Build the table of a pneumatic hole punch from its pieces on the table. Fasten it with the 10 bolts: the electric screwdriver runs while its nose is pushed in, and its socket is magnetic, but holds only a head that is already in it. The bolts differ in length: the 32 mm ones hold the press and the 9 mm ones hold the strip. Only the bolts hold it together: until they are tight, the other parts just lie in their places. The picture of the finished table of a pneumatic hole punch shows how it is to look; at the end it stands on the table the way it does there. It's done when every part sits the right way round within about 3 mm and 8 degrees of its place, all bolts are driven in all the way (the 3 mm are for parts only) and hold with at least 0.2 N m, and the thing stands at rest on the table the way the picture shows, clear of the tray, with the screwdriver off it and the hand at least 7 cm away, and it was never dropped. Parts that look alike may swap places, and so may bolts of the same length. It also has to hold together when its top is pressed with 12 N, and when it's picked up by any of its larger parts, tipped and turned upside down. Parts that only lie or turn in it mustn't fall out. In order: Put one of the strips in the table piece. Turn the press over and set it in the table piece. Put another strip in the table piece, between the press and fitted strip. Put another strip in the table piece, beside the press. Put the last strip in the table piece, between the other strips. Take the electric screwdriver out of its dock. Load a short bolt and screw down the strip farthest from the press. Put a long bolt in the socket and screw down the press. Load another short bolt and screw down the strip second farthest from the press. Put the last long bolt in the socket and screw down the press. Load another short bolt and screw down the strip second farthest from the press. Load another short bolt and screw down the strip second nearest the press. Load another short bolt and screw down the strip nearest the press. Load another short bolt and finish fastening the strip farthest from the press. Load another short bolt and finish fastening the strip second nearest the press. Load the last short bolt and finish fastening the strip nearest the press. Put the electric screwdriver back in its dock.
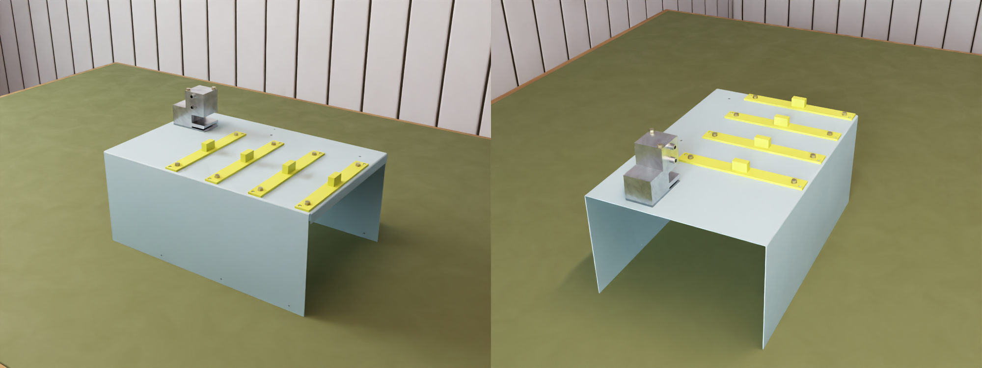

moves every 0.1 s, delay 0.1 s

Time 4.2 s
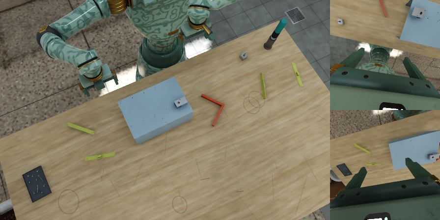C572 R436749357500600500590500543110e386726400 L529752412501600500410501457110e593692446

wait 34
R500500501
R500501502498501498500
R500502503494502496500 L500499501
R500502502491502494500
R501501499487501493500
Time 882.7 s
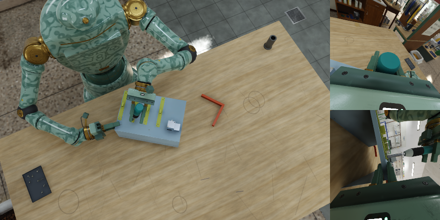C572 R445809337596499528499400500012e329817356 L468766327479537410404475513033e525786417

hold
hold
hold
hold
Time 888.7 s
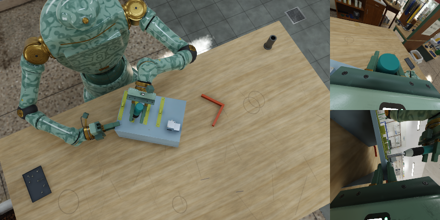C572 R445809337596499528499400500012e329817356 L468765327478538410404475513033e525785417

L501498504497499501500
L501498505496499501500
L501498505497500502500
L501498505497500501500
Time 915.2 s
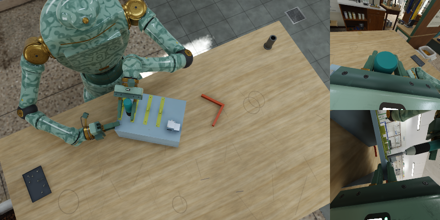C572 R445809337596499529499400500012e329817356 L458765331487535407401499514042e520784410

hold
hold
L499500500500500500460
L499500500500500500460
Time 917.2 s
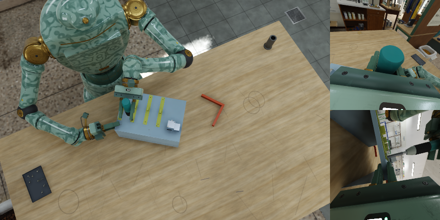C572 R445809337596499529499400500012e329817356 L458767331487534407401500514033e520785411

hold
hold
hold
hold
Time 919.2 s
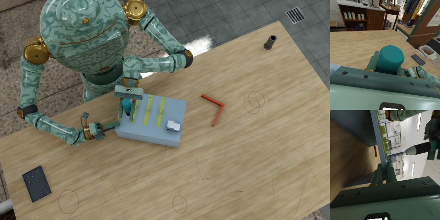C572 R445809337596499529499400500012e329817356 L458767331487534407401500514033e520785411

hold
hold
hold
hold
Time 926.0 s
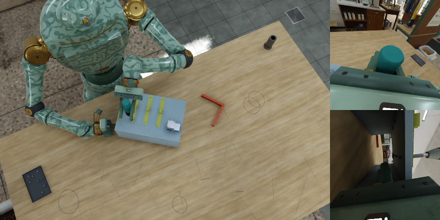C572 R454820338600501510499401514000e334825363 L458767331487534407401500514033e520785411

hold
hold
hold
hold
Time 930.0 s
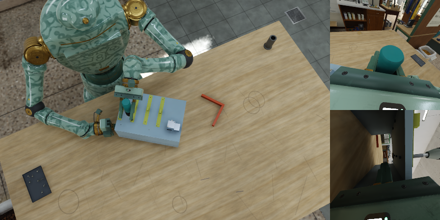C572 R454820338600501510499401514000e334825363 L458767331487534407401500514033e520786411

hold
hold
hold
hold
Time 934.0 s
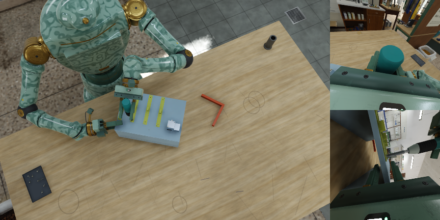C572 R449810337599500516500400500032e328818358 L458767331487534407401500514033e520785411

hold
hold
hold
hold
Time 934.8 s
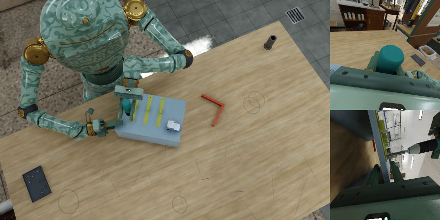C572 R449810338599500516500400500032e329818358 L458767331487534407401500514033e520785411

hold
hold
R499499501
R499499501500500500494
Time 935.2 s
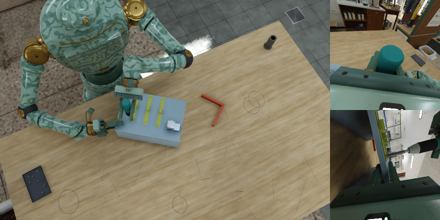C572 R449810337599500515500400500020e328818357 L458767331487534407401500514033e520785411

R500499501
hold
R500499501499499500486
hold
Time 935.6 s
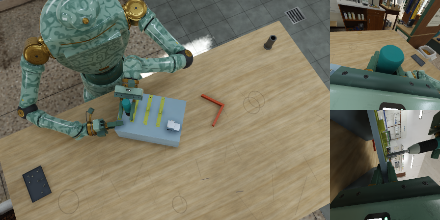C572 R449810338599500515501400500014e328818357 L458767331487534407401500514033e520786411

R499499501500500500500
hold
hold
hold
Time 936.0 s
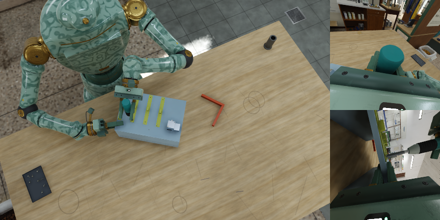C572 R449809338599500515500400500012e328818358 L458767331487534407401500514033e520785411

hold
hold
hold
hold
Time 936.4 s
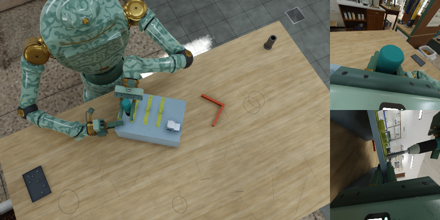C572 R449809338599500515500400500012e329818358 L458767331487534407401500514033e520785411

hold
hold
hold
hold
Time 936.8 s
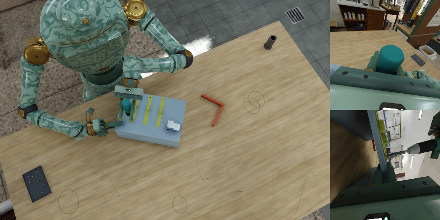C572 R449809338599500515500400500012e328818358 L458767331487534407401500514033e520785411

hold
hold
hold
hold
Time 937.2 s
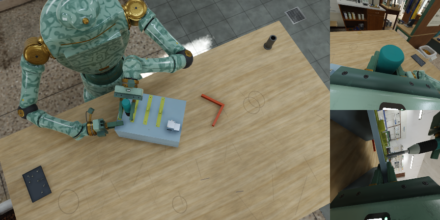C572 R449809338599500515500400500012e328818358 L458767331487534407401500514033e520785411

hold
R499500501
hold
R500501501
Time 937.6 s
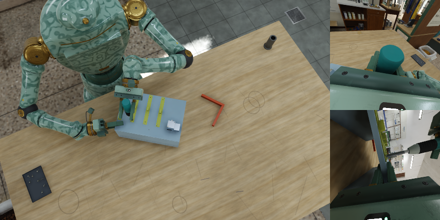C572 R449809338599500515500400500012e328818358 L458767331487534407401500514033e520785411

hold
hold
hold
hold
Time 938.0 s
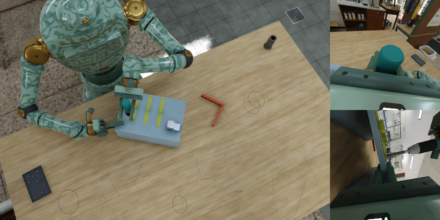C572 R449809338599500515500400500012e329818358 L458767331487534407401500514033e520785411

hold
hold
hold
hold
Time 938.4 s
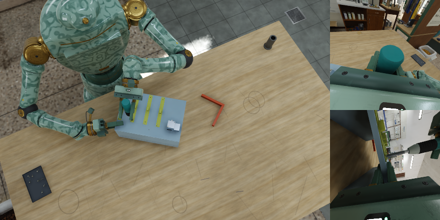C572 R449809338599500515500400500012e329818358 L458767331487534407401500514033e520785411

hold
hold
hold
R499502501
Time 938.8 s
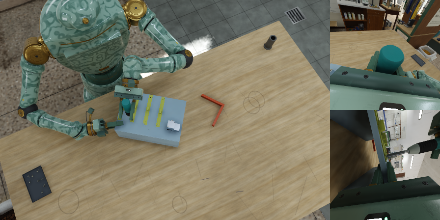C572 R449809338599500515500400500012e329818358 L458767331487534407401500514033e520786411

hold
R499503501
hold
hold
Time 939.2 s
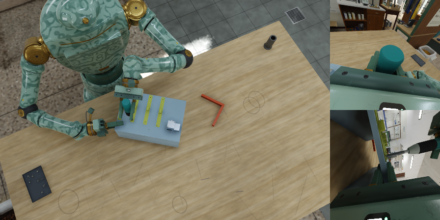C572 R449809338599500515500400500012e329818358 L458767331487534407401500514033e520785411

hold
hold
hold
hold
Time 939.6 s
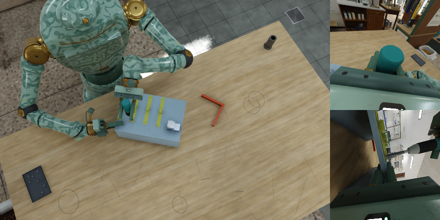C572 R449809338599500515500400500012e329818358 L458767331487534407401500514033e520785411

hold
hold
hold
hold
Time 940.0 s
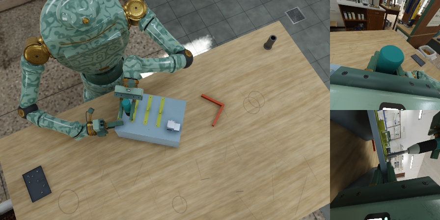C572 R449809338599500515500400500012e329818358 L458767331487534407401500514033e520785411

hold
hold
R499504501
hold
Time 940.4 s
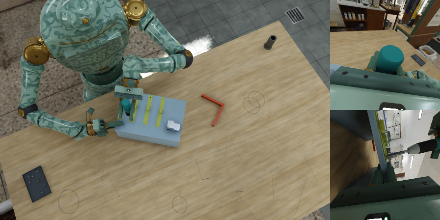C572 R449809338599500515500400500012e329818358 L458767331487534407401500514033e520785411

hold
hold
hold
hold
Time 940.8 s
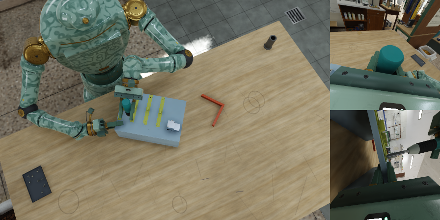C572 R449809338599500515500400500012e329818358 L458767331487534407401500514033e520786411

hold
hold
hold
hold
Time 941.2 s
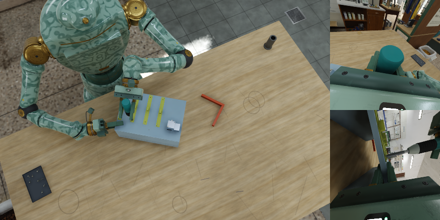C572 R449809338599500515500400500012e329818358 L458767331487534407401500514033e520785411

hold
hold
hold
hold
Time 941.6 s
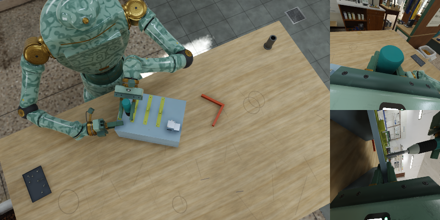C572 R449809338599500515500400500012e329818358 L458767331487534407401500514033e520786411

hold
hold
hold
hold
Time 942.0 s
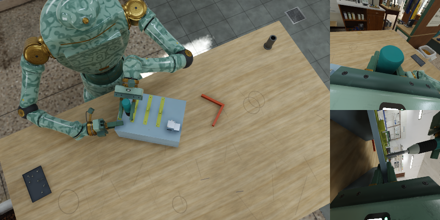C572 R449809338599500515500400500012e329818358 L458767331487534407401500514033e520785411

hold
hold
hold
hold
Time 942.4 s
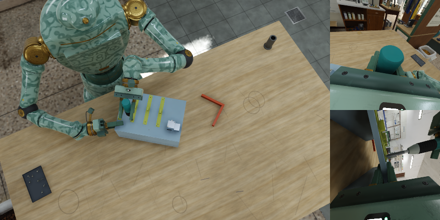C572 R449809338599500515500400500012e329818358 L458767331487534407401500514033e520785411

hold
hold
hold
hold
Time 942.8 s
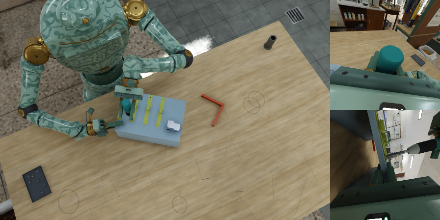C572 R449809338599500515500400500012e329818358 L458767331487534407401500514033e520785411

hold
hold
hold
hold
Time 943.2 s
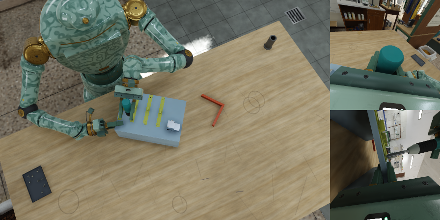C572 R449809338599500515500400500012e329818358 L458767331487534407401500514033e520785411

hold
hold
hold
hold
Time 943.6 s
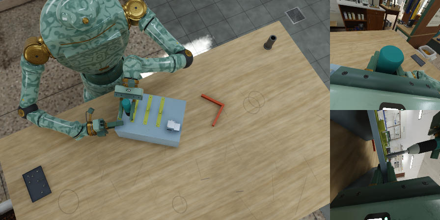C572 R449809338599500515500400500012e329818358 L458767331487534407401500514033e520786411

hold
hold
hold
hold
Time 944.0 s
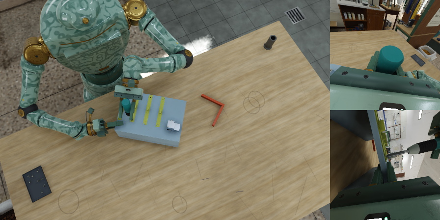C572 R449809338599500515500400500012e329818358 L458767331487534407401500514033e520785411

hold
hold
hold
hold
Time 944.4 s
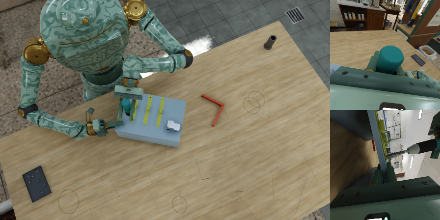C572 R449809338599500515500400500012e329818358 L458767331487534407401500514033e520785411

hold
hold
hold
hold
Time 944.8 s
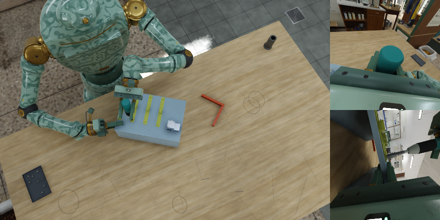C572 R449809338599500515500400500012e329818358 L458767331487534407401500514033e520785411

hold
hold
hold
hold
